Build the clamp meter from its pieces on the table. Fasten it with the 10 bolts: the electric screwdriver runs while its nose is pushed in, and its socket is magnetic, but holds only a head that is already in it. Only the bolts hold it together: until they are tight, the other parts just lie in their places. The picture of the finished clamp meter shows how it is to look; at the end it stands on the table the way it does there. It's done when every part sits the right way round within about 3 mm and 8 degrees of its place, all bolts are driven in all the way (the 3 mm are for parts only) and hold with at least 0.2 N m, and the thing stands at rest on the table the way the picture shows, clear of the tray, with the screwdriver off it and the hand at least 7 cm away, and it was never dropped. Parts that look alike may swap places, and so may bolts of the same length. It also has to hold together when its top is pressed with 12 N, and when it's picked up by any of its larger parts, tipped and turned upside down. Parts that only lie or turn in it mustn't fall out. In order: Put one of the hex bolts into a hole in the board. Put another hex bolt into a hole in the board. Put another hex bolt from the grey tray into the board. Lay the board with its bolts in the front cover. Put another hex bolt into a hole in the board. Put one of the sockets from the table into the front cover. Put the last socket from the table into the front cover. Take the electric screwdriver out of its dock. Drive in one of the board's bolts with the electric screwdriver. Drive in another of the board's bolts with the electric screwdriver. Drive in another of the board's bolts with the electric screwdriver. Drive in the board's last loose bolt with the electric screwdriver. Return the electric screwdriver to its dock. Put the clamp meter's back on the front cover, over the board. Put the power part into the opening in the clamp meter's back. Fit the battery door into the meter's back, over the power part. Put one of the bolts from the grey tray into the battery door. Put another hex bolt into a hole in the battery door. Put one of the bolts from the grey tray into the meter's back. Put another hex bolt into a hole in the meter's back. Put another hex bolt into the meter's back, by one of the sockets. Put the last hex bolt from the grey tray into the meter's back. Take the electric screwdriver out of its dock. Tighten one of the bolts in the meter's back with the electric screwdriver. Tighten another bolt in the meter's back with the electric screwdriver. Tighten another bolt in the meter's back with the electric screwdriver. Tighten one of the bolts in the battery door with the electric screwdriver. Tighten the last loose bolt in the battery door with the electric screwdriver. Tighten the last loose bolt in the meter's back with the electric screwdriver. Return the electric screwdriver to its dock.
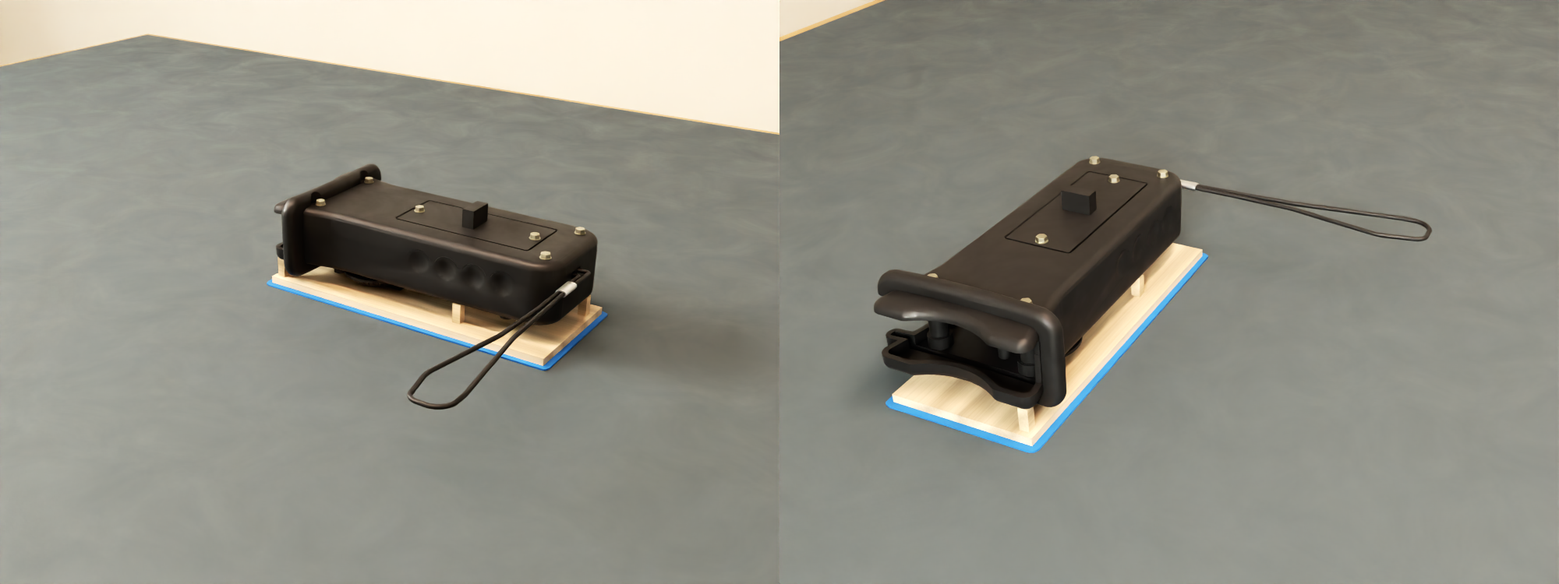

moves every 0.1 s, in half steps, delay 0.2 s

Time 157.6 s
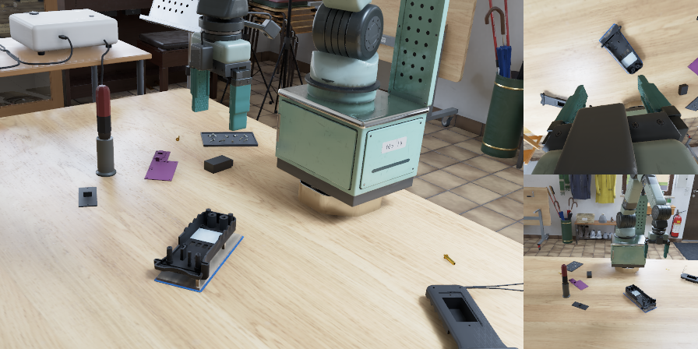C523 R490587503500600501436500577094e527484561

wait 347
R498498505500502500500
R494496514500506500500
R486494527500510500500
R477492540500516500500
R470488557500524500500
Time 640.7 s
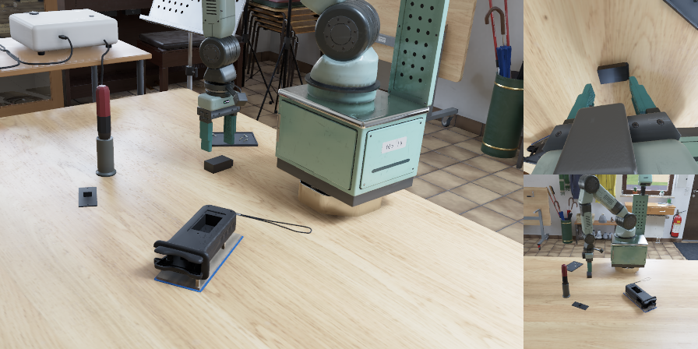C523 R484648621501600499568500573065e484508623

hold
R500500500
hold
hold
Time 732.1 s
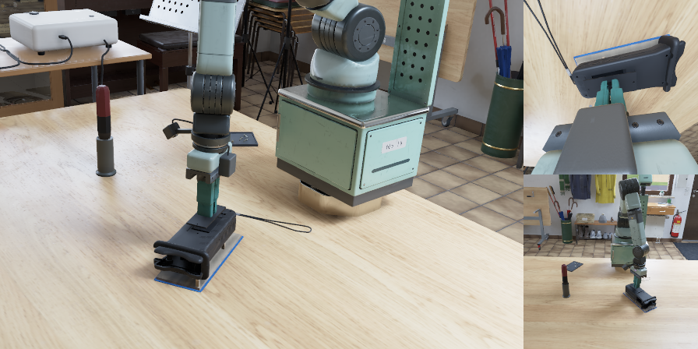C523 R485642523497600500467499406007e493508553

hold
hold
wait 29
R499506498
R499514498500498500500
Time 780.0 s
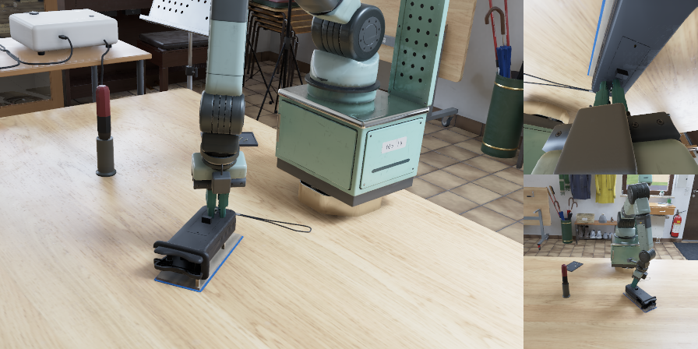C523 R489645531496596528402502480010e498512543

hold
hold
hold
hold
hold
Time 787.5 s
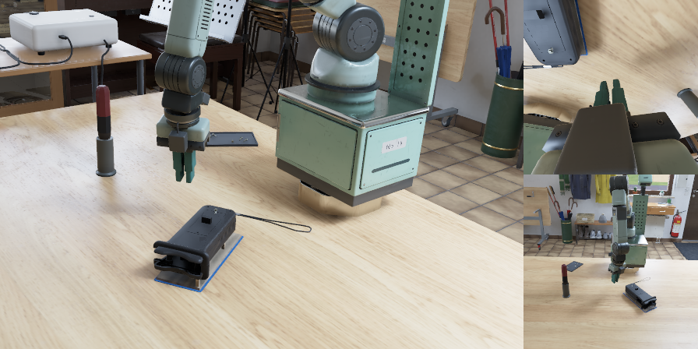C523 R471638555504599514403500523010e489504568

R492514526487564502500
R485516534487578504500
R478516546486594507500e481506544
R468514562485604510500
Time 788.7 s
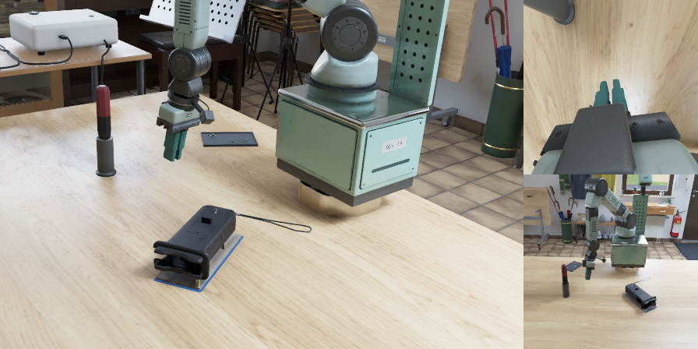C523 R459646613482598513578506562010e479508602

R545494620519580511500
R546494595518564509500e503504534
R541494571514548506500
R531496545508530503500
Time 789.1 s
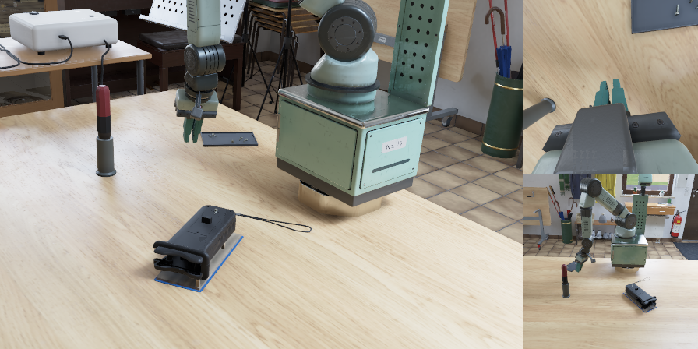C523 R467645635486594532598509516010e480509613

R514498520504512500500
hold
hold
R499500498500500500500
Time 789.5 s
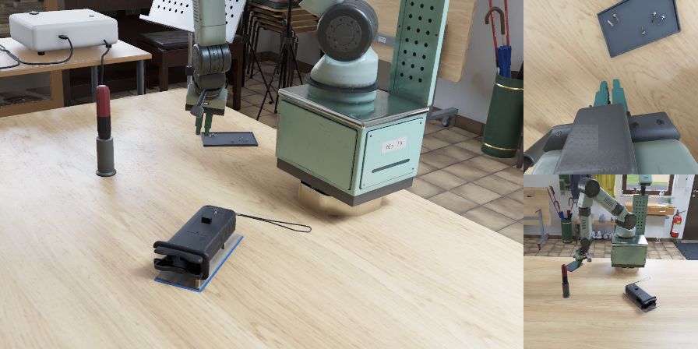C523 R472645641490592538600510503010e480510615

hold
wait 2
R503500505503500501500
R510504515509500500500
R521508530517498498500
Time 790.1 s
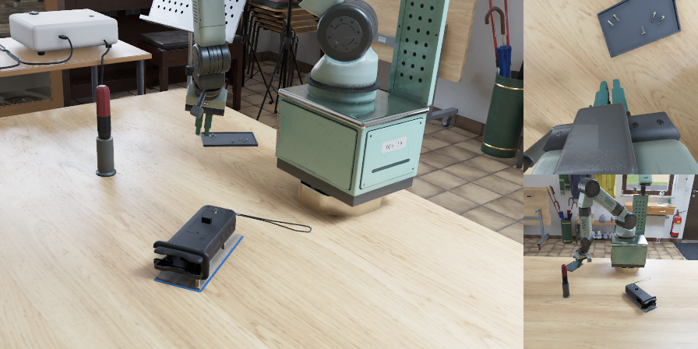C523 R472645642490591539599510503010e480510615

R533510546529498495500
R544512563538498495500
R549512574544498494500e454576502
R550514576547496495500
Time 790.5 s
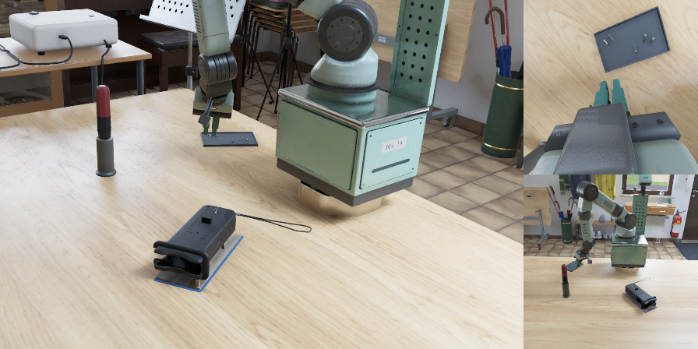C523 R478647651492583555600506506010e474518614

R546518567542496495500
R538522551532496498500
R525524533521498499500
R514524520513498498500
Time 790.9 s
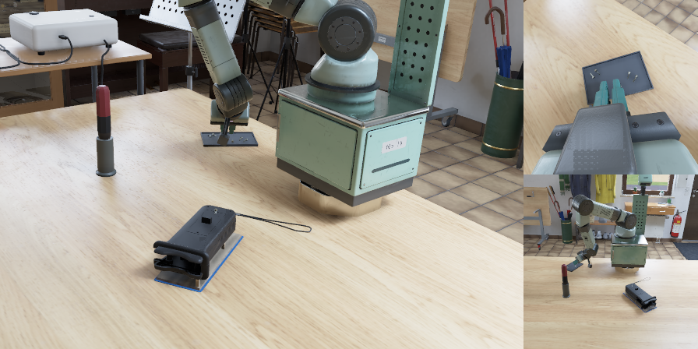C523 R488651665492564577600501509010e465537615

R504518509
R501512502
hold
hold
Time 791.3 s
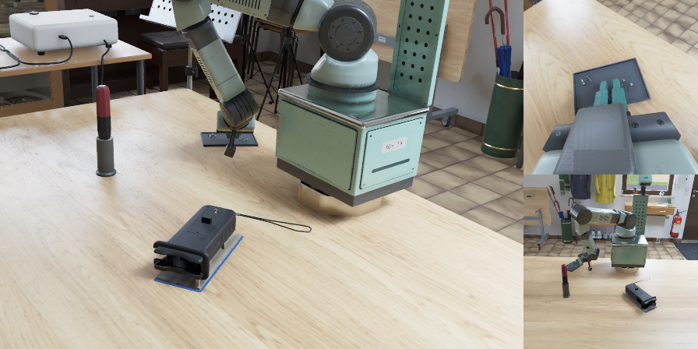C523 R490655668492559580599500510010e463545615

hold
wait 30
R500506500
R501512497e496514491
R501512497
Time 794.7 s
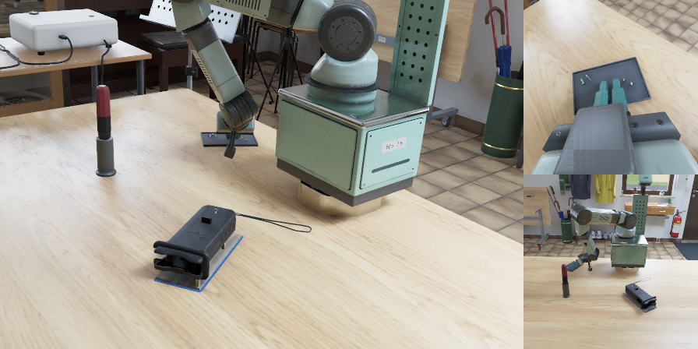C523 R490655668492560580599500510010e463546615

hold
hold
hold
hold
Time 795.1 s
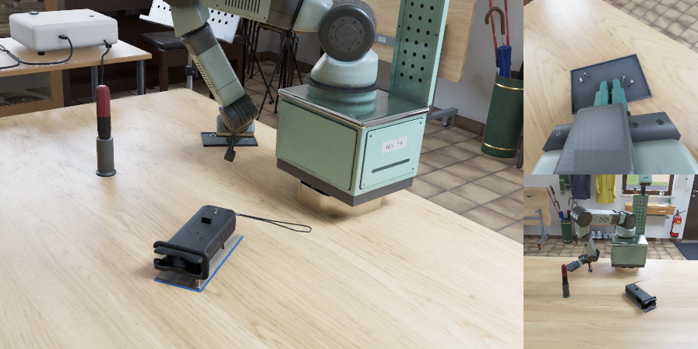C523 R490657667492560580599500510010e462548614

hold
hold
hold
hold
hold
hold
hold
hold
hold
hold
hold
R500500500500500500490
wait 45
R500498500
R500494500
R500490500
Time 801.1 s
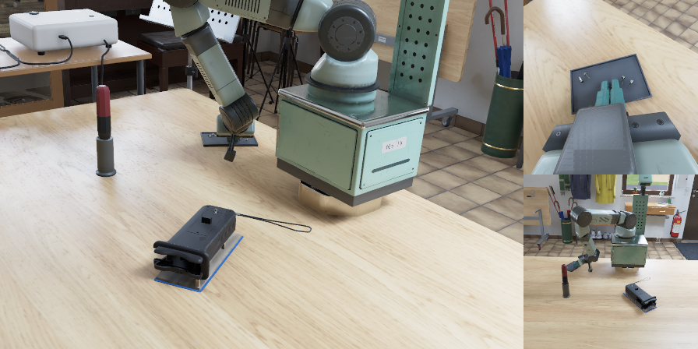C523 R490657667492560580599500510006e462548614

R500486500
R499482498498502501500
R496478495495504503500
R493474490487510506500
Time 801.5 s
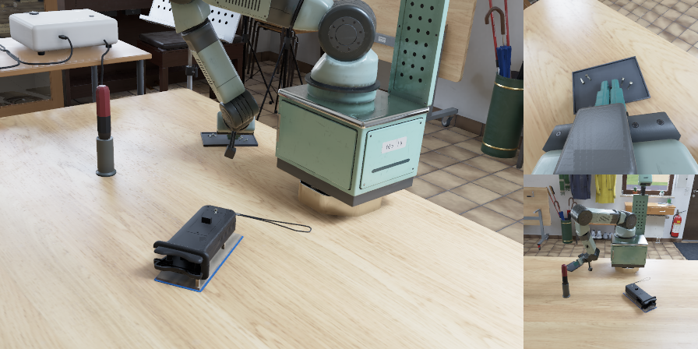C523 R490653667493560579600500509006e463544613

R488472484482514509500
R480468476475520512500
R472464469466526517500
R467460463461528521500
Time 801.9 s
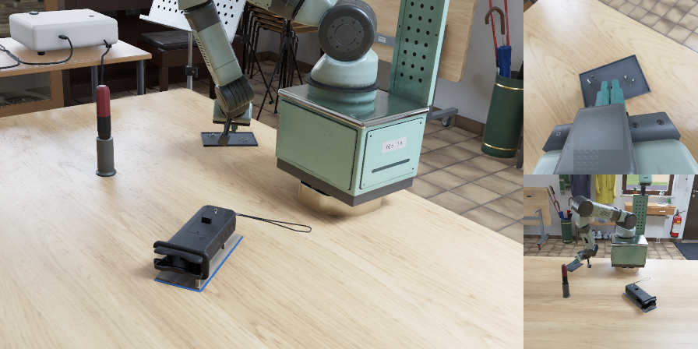C523 R487648664496569572600507499006e469529615

R465458459460528524500
R466458457458528523500
R463456456455528522500
R464458453453524518500
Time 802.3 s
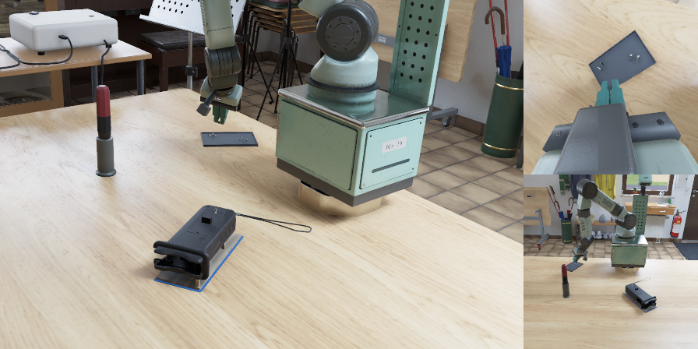C523 R480639655496587549595519474006e484507618

R461460448451524517500
R458464440447522514500
R459468438447518510500
R462474436447514506500
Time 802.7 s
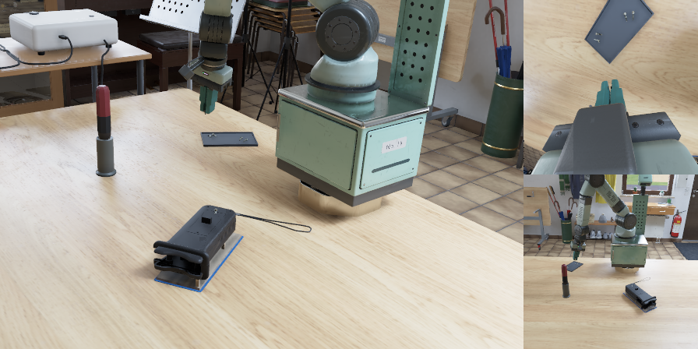C523 R470629642489599512584516449006e494496613

R467482436445514502500
R471492432450510498500
R472496423454502493500
R473498416465496492500
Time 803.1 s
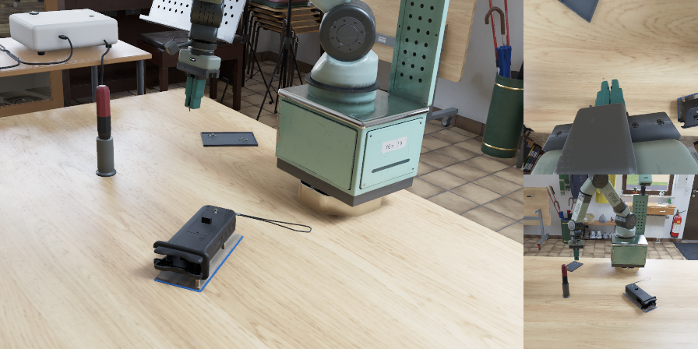C523 R463625627488596476580494440006e491497609

R474500408474490492500
R475498401486482494500
R476496394495476494500
R481496392499472494500
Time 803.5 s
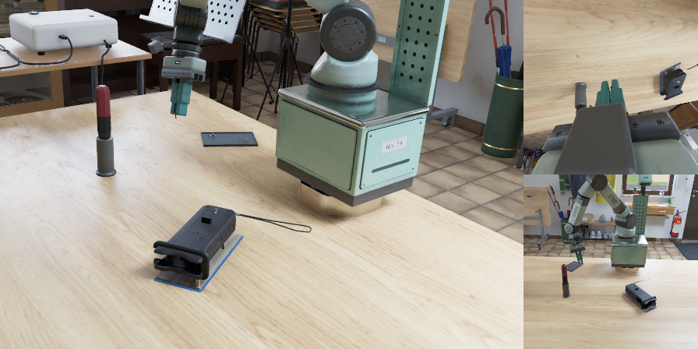C523 R458625610496592460583481448006e487500604

R485496387501470493500
R493498394502472495500
R499500392503472496500
R509502395504472498500
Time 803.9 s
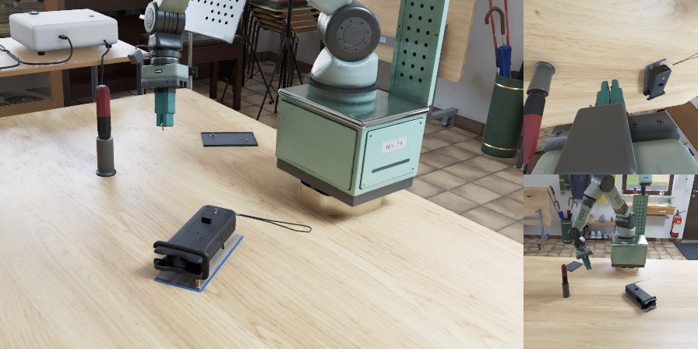C523 R455624586509592461592477467006e487500589

R519502393504472500500
R524502393506474504500
R526502392508474507500
R531506394507474510500
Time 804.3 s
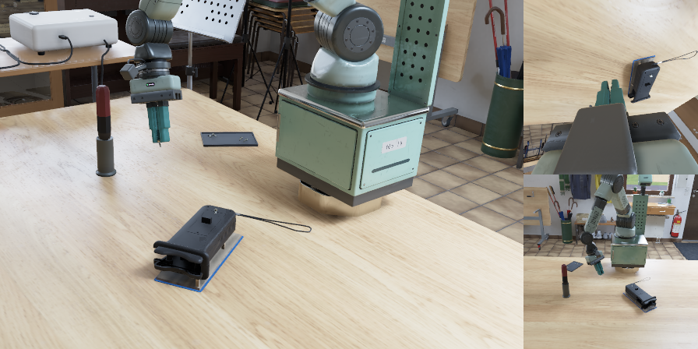C523 R459625560516594469597479488006e490500575

R534512401506476513500
R542520407502478514500
R545526414501480515500
R552530415500482513500
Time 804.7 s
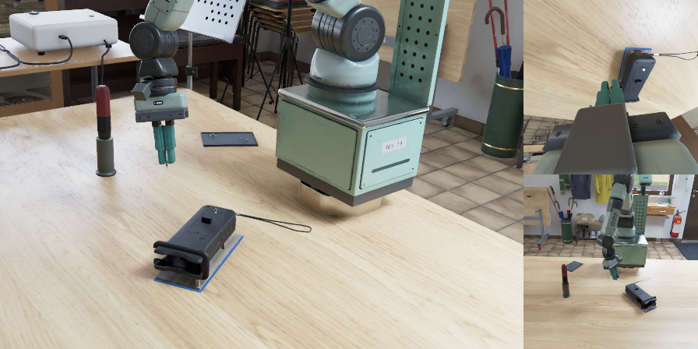C523 R467628539512596475599488505006e496499563

R554534414499484512500
R548534428497486508500
R539532443496488506500
R528528462495492504500
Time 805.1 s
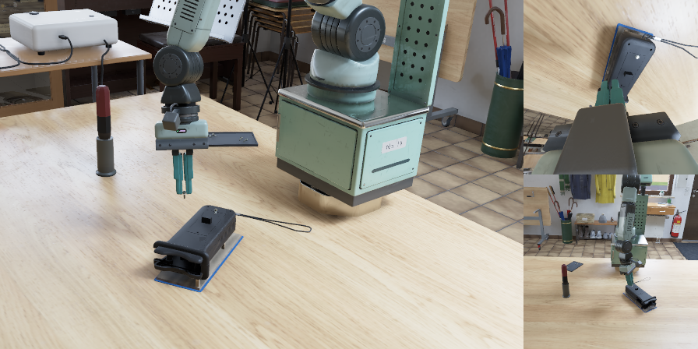C523 R476635523508597475599496515006e498503554

R520528477497494504500
R510522489
R504514494
R500508500
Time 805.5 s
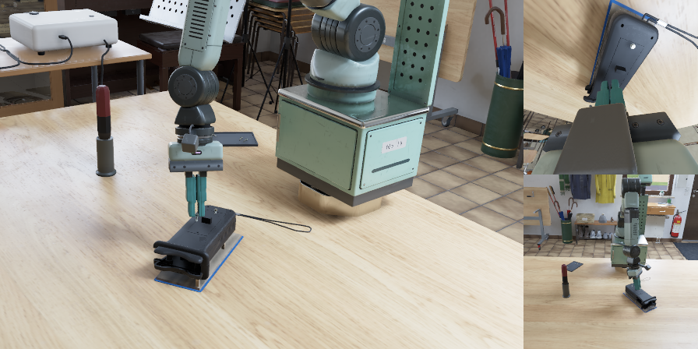C523 R481641517507596474598499520006e495507553

hold
hold
hold
hold
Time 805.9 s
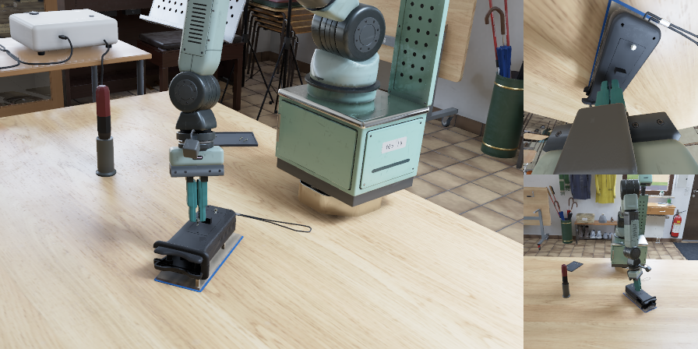C523 R481641517507596474598499520006e493508553

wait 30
R501502497
R501508493
R501512488
R503510492
R501504497
hold
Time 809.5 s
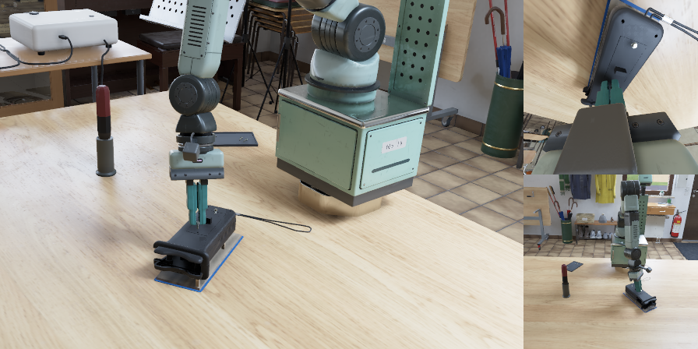C523 R481643515507596474598499520006e493510552

hold
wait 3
R500502500
hold
R500502500
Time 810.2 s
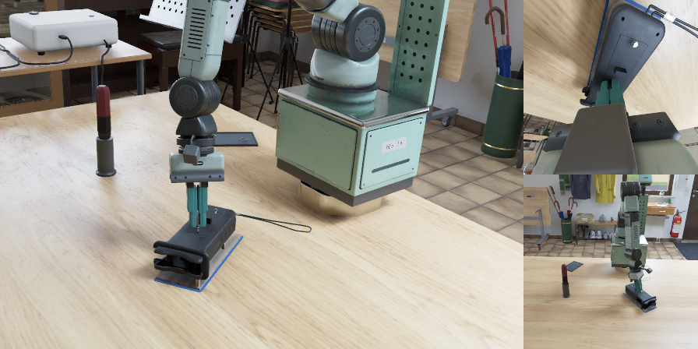C523 R481643516507596474598499520006e492510552

R499504498
hold
R500502500
R501502502
